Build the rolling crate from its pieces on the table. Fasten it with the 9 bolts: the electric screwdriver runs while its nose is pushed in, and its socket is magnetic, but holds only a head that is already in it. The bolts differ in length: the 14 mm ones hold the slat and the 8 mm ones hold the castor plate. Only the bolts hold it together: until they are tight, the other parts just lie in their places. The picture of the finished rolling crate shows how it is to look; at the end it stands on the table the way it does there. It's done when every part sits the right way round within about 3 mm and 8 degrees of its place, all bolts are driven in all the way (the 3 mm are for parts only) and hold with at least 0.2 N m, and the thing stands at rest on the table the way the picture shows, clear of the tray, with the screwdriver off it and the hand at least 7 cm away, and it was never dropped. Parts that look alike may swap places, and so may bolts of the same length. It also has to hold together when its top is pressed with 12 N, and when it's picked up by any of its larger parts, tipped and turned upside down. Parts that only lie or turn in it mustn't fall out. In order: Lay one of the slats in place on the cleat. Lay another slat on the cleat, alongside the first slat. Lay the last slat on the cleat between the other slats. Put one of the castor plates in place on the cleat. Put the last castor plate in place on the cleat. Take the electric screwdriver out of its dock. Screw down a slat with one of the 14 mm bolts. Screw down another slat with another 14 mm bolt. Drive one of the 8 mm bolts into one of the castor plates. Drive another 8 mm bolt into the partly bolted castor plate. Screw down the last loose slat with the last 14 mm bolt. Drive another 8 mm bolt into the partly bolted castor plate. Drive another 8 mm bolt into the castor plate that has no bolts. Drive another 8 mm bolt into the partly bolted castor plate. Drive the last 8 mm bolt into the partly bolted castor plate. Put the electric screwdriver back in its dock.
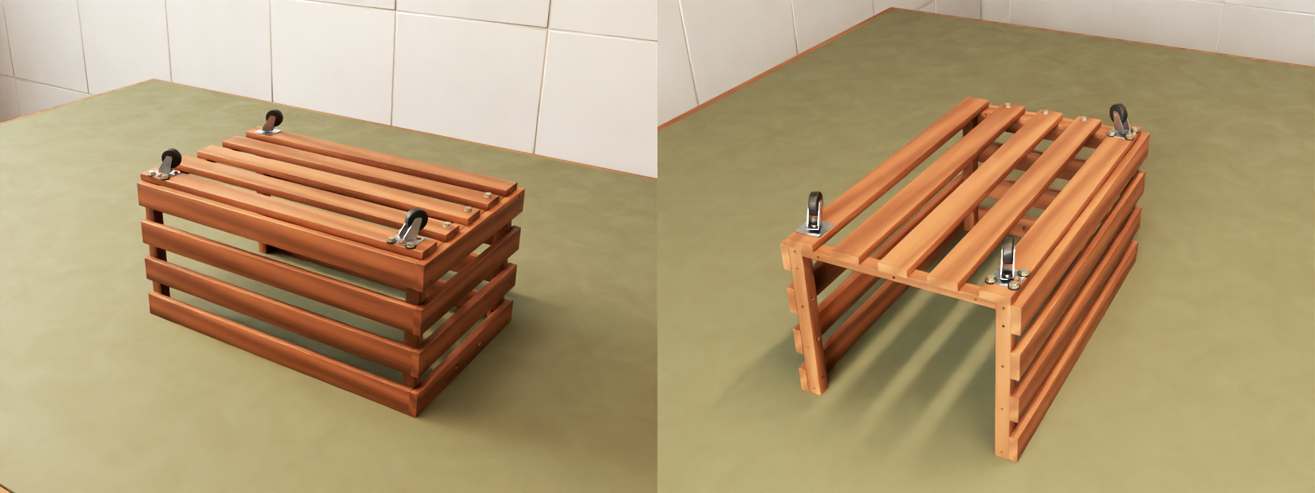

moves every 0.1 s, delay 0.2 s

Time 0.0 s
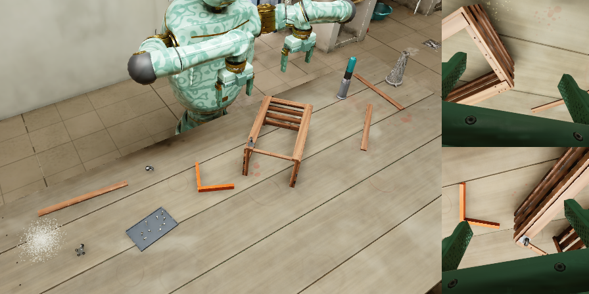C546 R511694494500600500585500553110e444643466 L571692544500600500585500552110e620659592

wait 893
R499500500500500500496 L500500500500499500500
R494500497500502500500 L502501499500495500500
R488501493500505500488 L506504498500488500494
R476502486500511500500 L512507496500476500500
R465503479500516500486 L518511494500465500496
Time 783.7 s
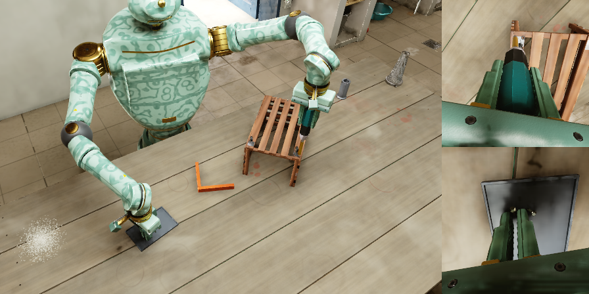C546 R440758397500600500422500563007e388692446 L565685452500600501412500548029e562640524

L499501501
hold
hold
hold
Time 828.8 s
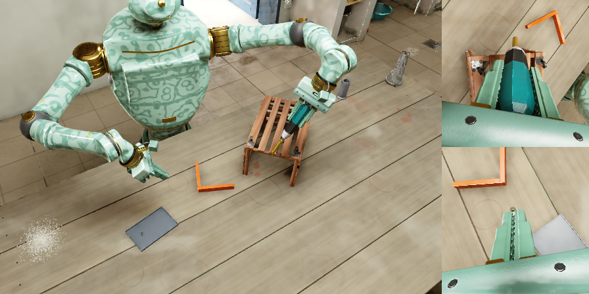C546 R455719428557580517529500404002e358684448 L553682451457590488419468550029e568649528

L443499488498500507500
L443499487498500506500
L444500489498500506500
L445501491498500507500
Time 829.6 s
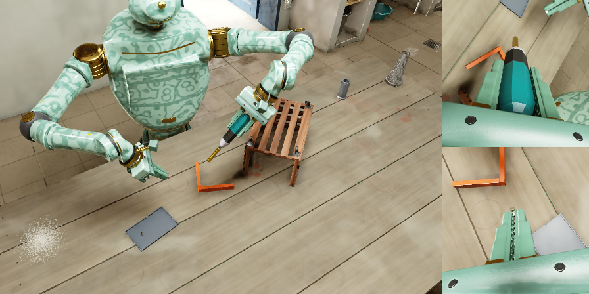C546 R455719428557581517529500404002e358685448 L506683442442580484426457552029e564652517

L460508491498500504500
L470512493
L482514496
L491509497500500501500
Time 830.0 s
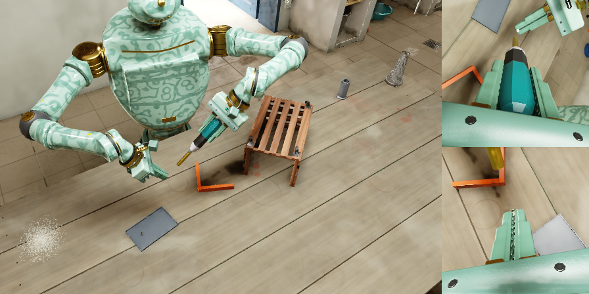C546 R455719428557580517529500404002e358684449 L485685438437575482429453553029e558653509

hold
hold
R499498501
L500499501
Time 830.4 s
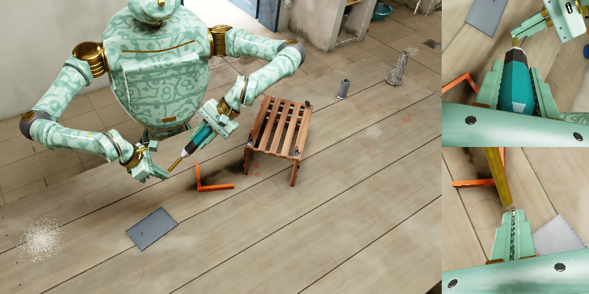C546 R455719428557580517529500404002e358684449 L480689436436575482430453553029e556656506

R500499501
hold
hold
hold
hold
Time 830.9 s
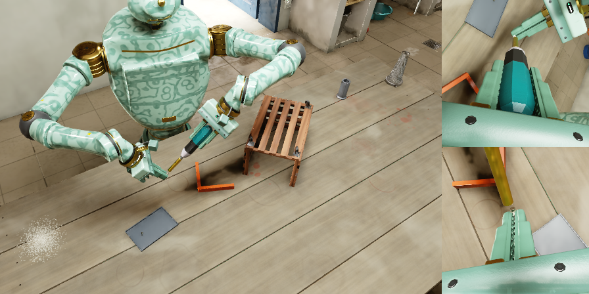C546 R455719428557580517529500404002e358684449 L480689436436575482430453553029e556656506

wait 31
L500499500
L499500499
L499501498
L499501499
L499501500
L499501501
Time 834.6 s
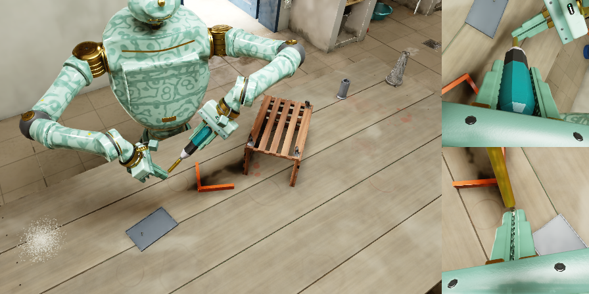C546 R455719428557580517529500404002e358684449 L480690436436575482430453553029e556656505

L499500501
L499500501
L498500500
hold
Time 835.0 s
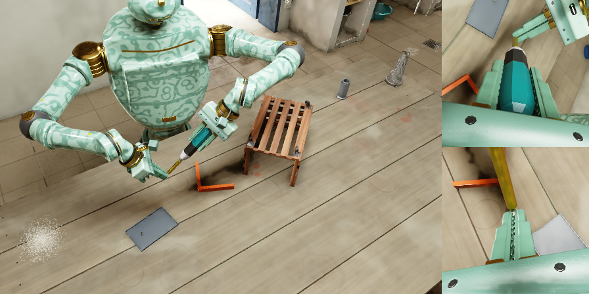C546 R455719428557580517529500404002e358684449 L480691435436575482430453553029e556656505

L499500501
L499500501
hold
hold
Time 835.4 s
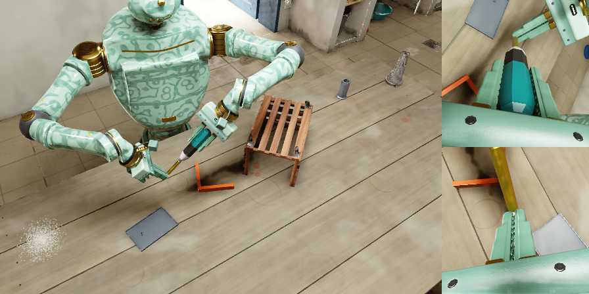C546 R455719428557581517529500404002e358684449 L479691435436575482430453553029e555657505

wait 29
L499500501
L498500502
hold
L498499503500500501500
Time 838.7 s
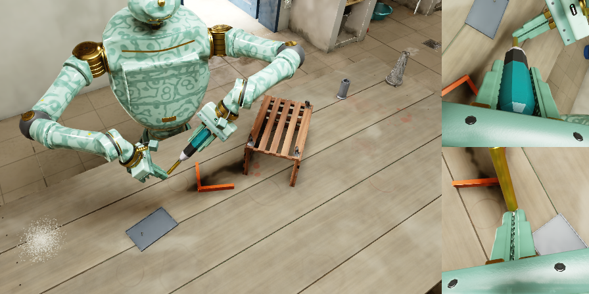C546 R455719428557581517529500404002e358684449 L479691435436575482430453553029e556657505

hold
L498500502
L497501500
L496503499
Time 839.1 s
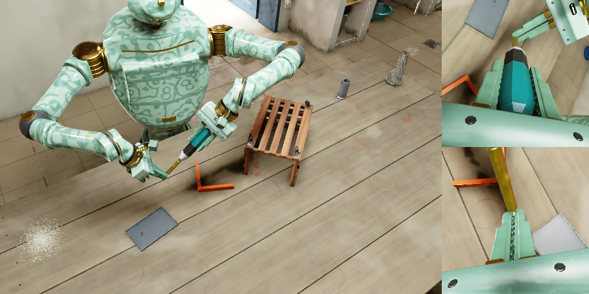C546 R455719428557581517529500404002e358684449 L479691436436575481429453553029e556657505

L496504499
L496504499
L496503500
hold
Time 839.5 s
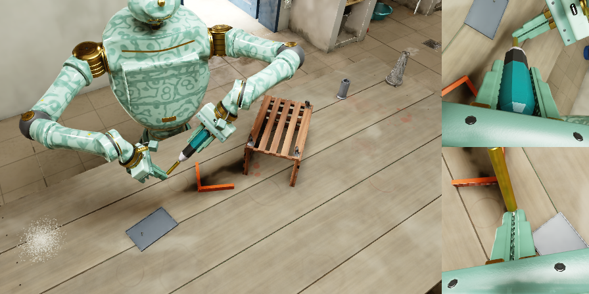C546 R455720428556581517529500404002e358684449 L478692435436574482430452553029e555657505

L499500501
L500498502
hold
hold
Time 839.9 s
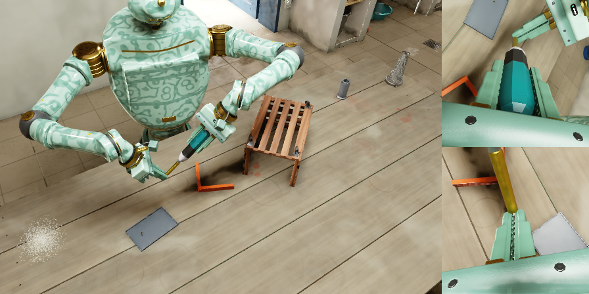C546 R455720428556581517529500404001e358684449 L478693435436574482430452553029e555657504

hold
hold
hold
hold
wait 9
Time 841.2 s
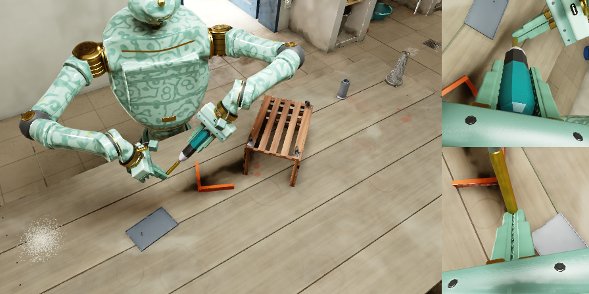C546 R455719428556581517529500404001e358684449 L478692435436575481430453553029e556657505

hold
hold
hold
hold
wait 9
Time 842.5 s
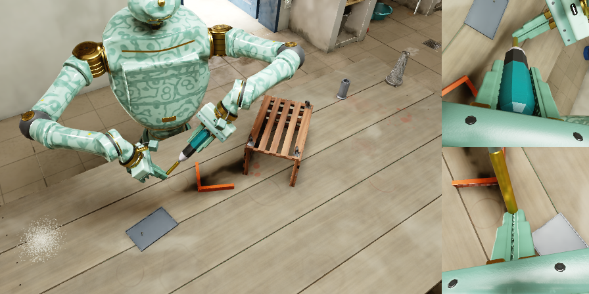C546 R455719428556581517529500404001e358684449 L478692435436575481430453553029e556657505

hold
hold
hold
hold
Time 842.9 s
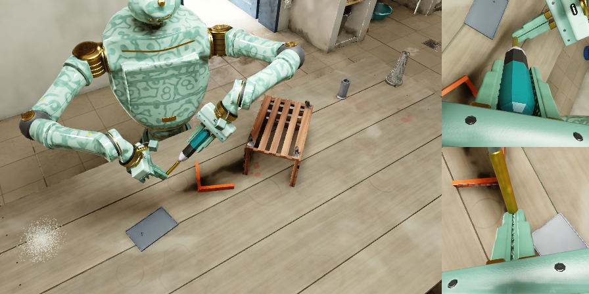C546 R455719428556581517529500404001e358684449 L478692435436575481430453553029e556657505

hold
hold
hold
hold
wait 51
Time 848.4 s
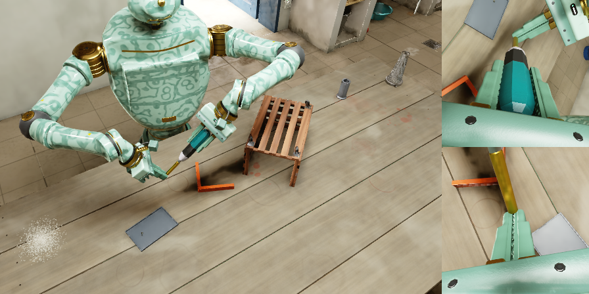C546 R455719428556581517529500404001e358684449 L478692435436575481430453553029e556657505

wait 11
R501499501500500499514
R501499501500500499509
hold
hold
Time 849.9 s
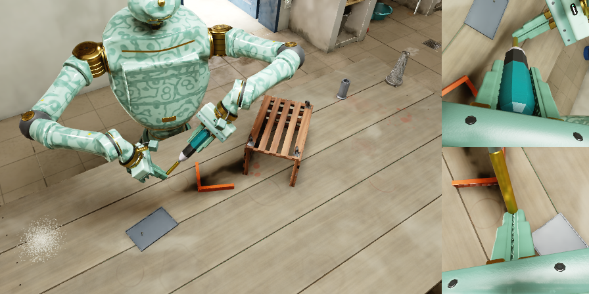C546 R455719428557581517529500404006e358684449 L478692435436575481429453553029e556657505

hold
hold
R497498500 L502497501500500500500
R492495498 L505493503
R487497492496495502500 L515488505500500498500
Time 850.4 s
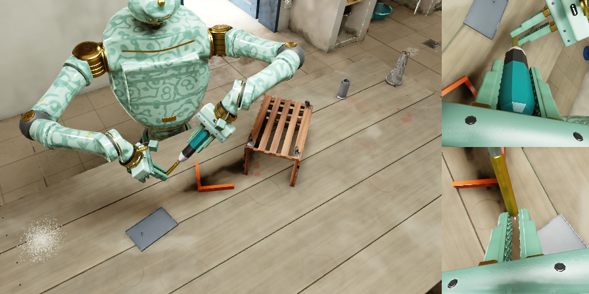C546 R455719428557580517529500404011e358684449 L478693435436574481430453553029e556657505

R483507485489486506500 L528484509502501496500
R482518478483477509500 L540485511503500492500
R483526474480471511500 L548487512503500489500
R485528472480468512500 L552489513503500487500
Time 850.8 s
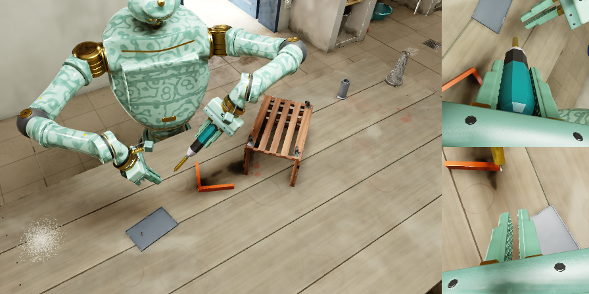C546 R449721424550585516541492409009e357682449 L487688438439578483428455552029e558655508

R486529472481466513505 L554490513504500486500
R486529472483466513500 L554491513504500486500
R485529471485465514500 L554490512504500486500e501480515
R485528472487466515500 L554489512504500486500
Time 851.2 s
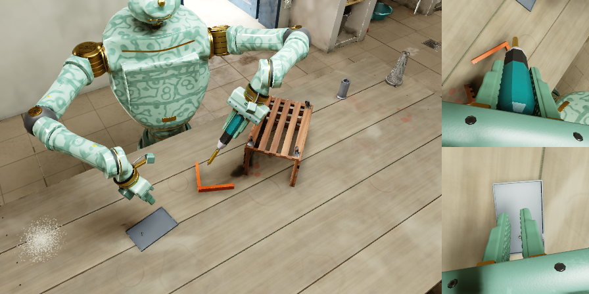C546 R443733412528595510580482443014e365678446 L509684443455588487420467550029e561648515

R486529473490467515500 L553489513504500486500
R488528477493472512500 L553489513504499486500
R492528485496482508503 L552489513504499486500
R496525493497491505500 L551489513504500486500
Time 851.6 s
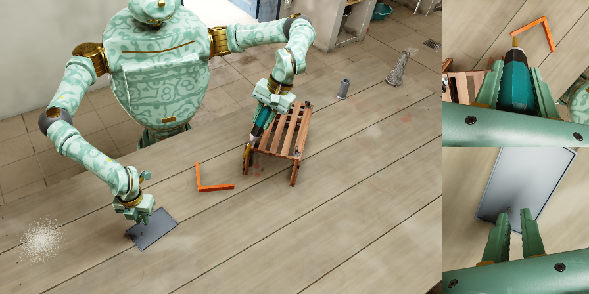C546 R437745400505600503599495490014e377677444 L531680448474596493415480549029e561641521

R498519498498496502494 L551489511504500486500
R499511500 L547493509504500488500
L535502507503500490500
L522509504501500493500
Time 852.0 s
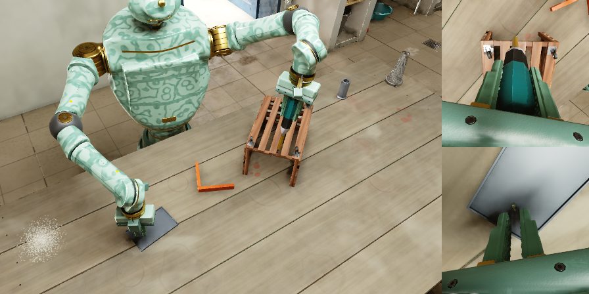C546 R435755397499600500600501503011e383681444 L553676452492600498412494548029e560636525

L510511502
L503507501
L500503501
hold
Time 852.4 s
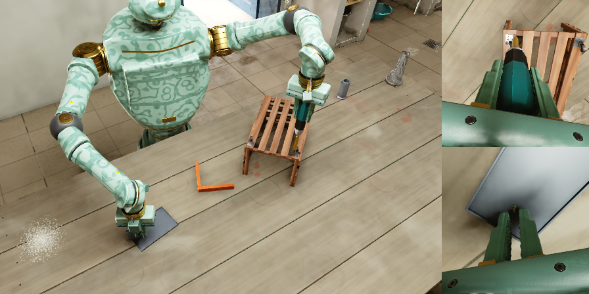C546 R436755397499600500600501503011e383681444 L561680454500600500412500548029e561636526

hold
hold
hold
hold
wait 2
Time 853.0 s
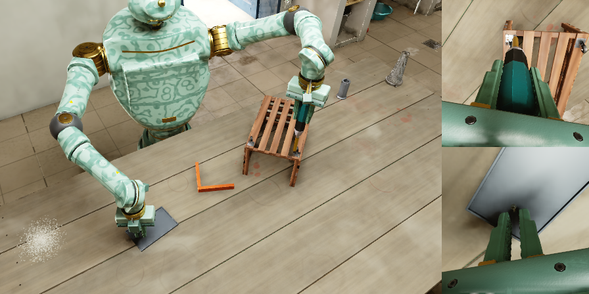C546 R436755397499600500600501503011e383681444 L561681454500600500412500548029e561636526

hold
hold
hold
hold
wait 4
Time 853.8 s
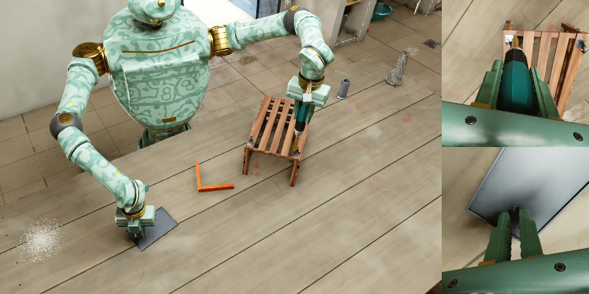C546 R436755397499600500600501503011e383681444 L561681454500600500412500548029e561636526

hold
hold
hold
hold
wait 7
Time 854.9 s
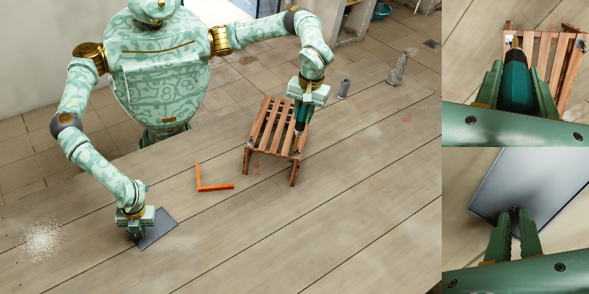C546 R436755397499600500600501503011e383681444 L561681454500600500412500548029e561636526

hold
hold
hold
hold
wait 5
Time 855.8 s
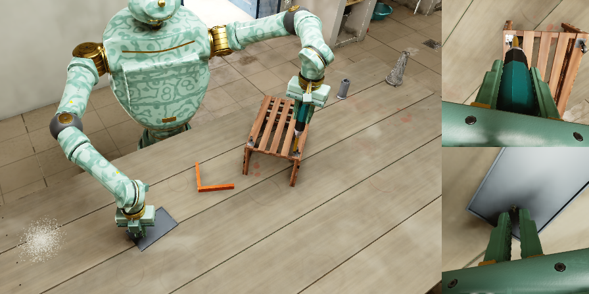C546 R436755397499600500600501503011e383681444 L561681454500600500412500548029e561636526

hold
hold
hold
hold
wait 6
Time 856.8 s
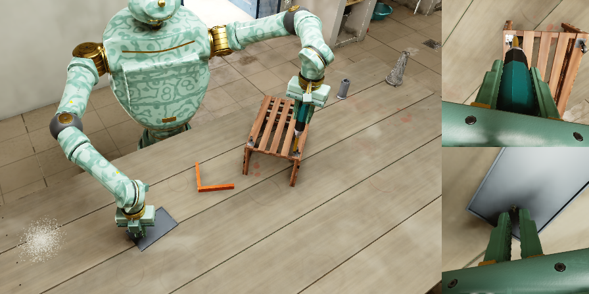C546 R436755397499600500600501503011e383681444 L561681454500600500412500548029e561636526

hold
hold
hold
hold
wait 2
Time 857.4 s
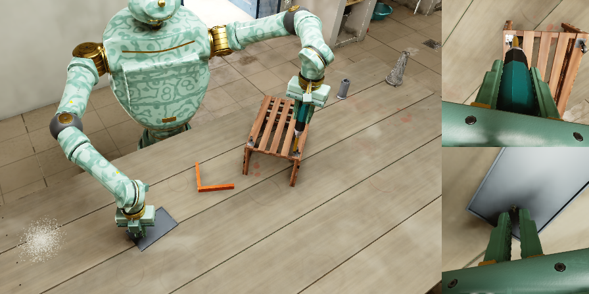C546 R436755397499600500600501503011e383681444 L561681454500600500412500548029e561636526

hold
hold
hold
hold
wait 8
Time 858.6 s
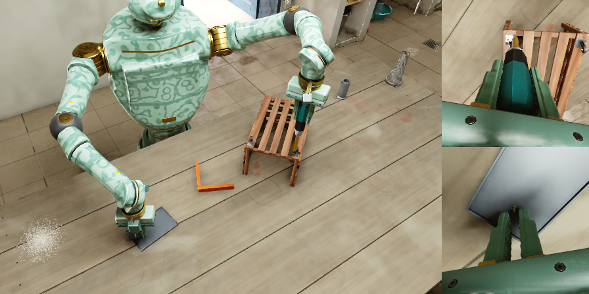C546 R436755397499600500600501503011e383681444 L561681454500600500412500548029e561636526

hold
hold
hold
hold
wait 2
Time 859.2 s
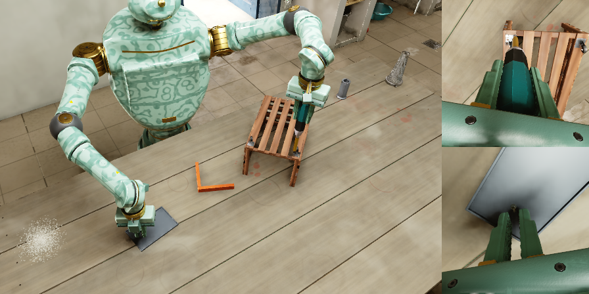C546 R436755397499600500600501503011e383681444 L561681454500600500412500548029e561636526

hold
hold
hold
hold
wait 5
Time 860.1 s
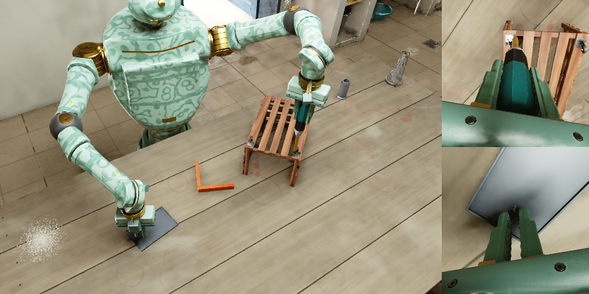C546 R436755397499600500600501503011e383681444 L561681454500600500412500548029e561636526

hold
hold
hold
hold
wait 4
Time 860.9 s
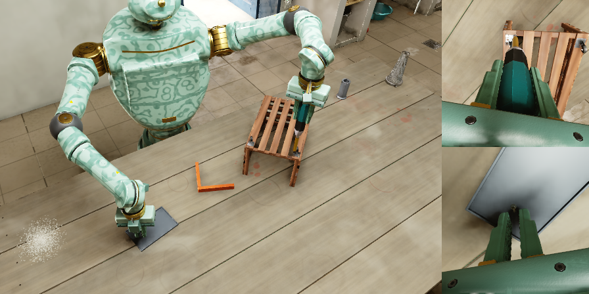C546 R436755397499600500600501503011e383681444 L561681454500600500412500548029e561636526

hold
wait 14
R500501500500500500503
R500503500 L500498501
R500505500500499500495 L500499501
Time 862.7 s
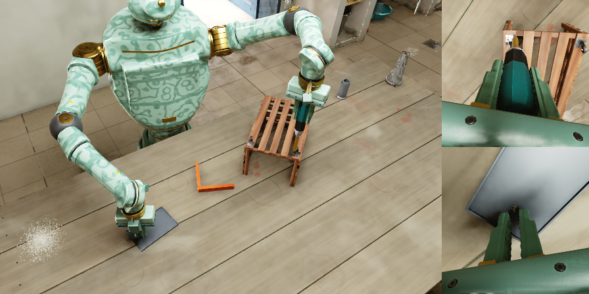C546 R436756397499600500600501503011e383681444 L561681454500600500412500548029e561636526

R500506500 L500501501
R500505500500499500500 L500502501
R500503500 L500503501
L499504501
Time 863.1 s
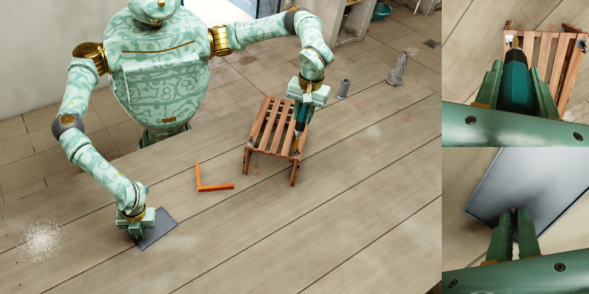C546 R436758397499600500600501504008e384683444 L561682454500600500412500548029e562637526

L499504501
L500503501
L500503501
L499502501
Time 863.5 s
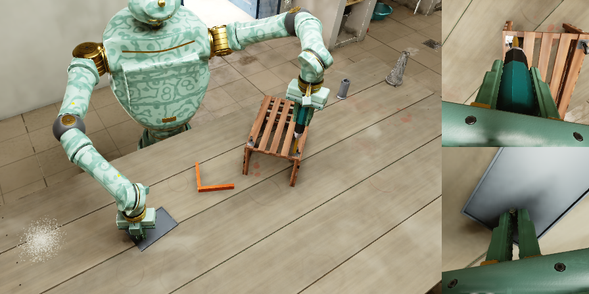C546 R436758397499600500600501505008e385683444 L561684454500600500412500548029e562638526

L499502500
L499501500
L499501501
L500501501
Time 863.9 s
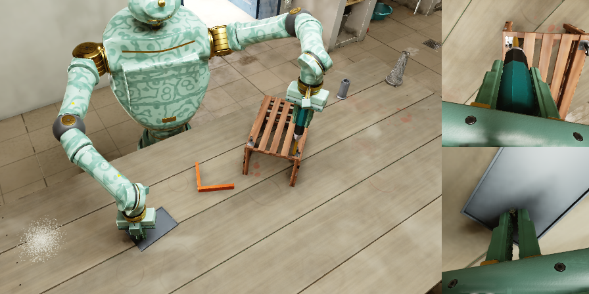C546 R436758397499600500600501505008e385683444 L561685454500600500412500548029e563638526

L500501501
hold
hold
hold
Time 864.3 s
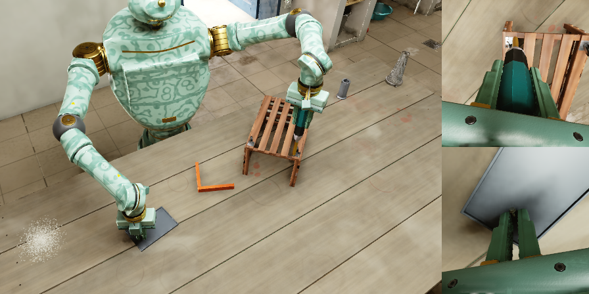C546 R436758397499600500600501505008e385683444 L561686454500600500412500548029e563639526

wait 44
R500499500
L500499501
R500499499 L501501501
R500499500500500500492 L501502501
R500500500 L500503501
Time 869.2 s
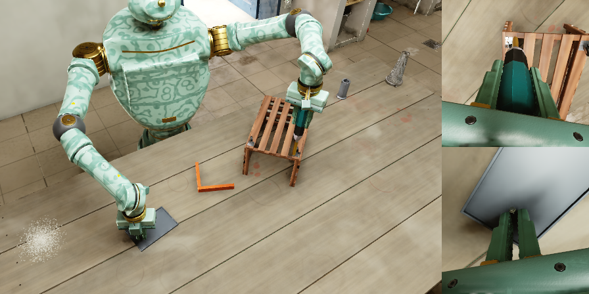C546 R436758397499600500600501505008e385683444 L561686454500600500412500548029e563639526

L499504501
L500504500
L500504500501500500500
hold
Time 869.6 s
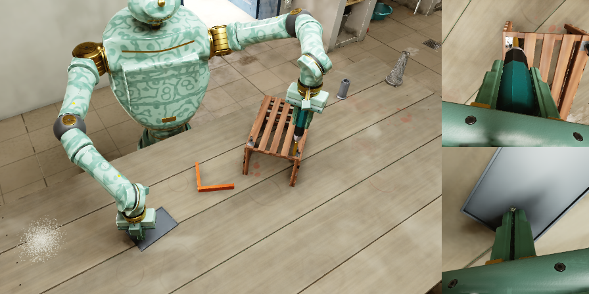C546 R436758396499600500600501505002e385683444 L561687454500600500412500548029e563639526

R500499500
R500494501
R500488502500502499500
R504477507501508496500
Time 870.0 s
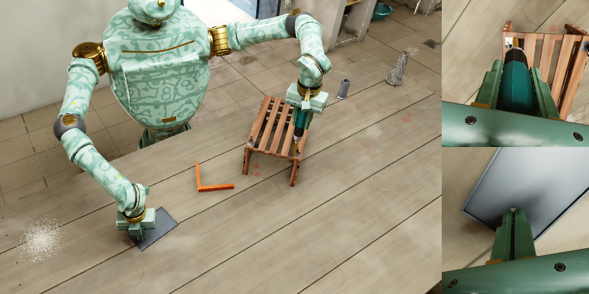C546 R436758396499600500600501505002e385683444 L561687454500600500412500548029e563639526

R509468513503515493500 L500503501
R513466521506524490500
R516469526508530487500
R517471529511533486500 L500503501
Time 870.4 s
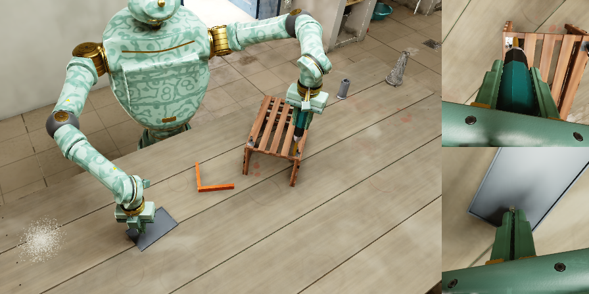C546 R437750399505600501600495493002e380679444 L561687454500600500412500548029e563639526

R518471530513534486500e474508504
R518471530515533487500 L500504501
R517471529517532487500
R517472528518531488500
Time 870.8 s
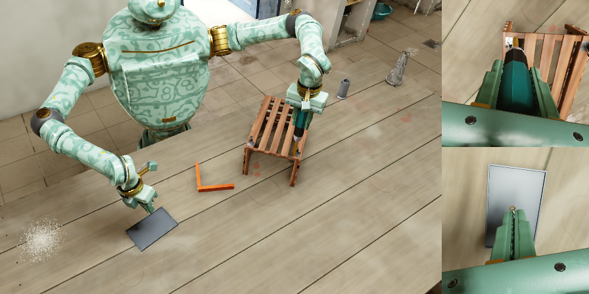C546 R444737411526596508583482448002e369679445 L561687454500600500412500548029e563640526

R516474527519528489500
R515477523517523491500
R511482519514518493500
R507487513510512495500
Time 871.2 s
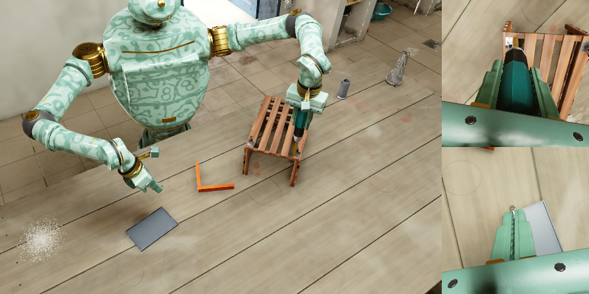C546 R451725422547587514548488413002e361683447 L561687454500600500412500548029e563640526

R504491508507507497500
R502496503 L500504500
R501499501501501499500
hold
